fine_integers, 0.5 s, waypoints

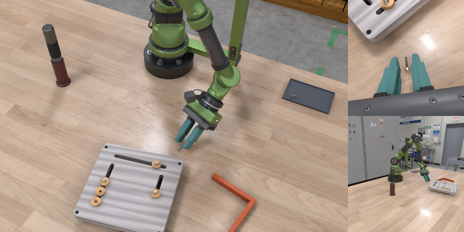R 299 198 25, 65 -26 -71, -37 -93 0, 22. Camera 917 466 957, -57 -28 -77, -44 90 1
29862,19848,2516,27342,-5317,11158,2219

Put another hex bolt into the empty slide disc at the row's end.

29534,19974,2384,24968,-4905,14869,2219
